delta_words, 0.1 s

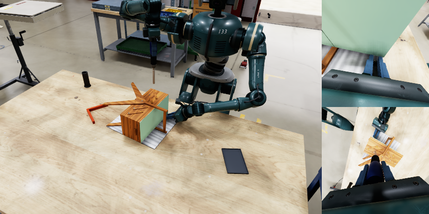R -31 441 1000, 1 100 0, 18 0 -98, 35. L 56 839 999, -70 58 42, 51 0 86, 13. Base. Camera 860, 1 61 79, 100 -1 0

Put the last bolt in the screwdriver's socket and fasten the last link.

R up 1 close 33 L right 0 B500500500
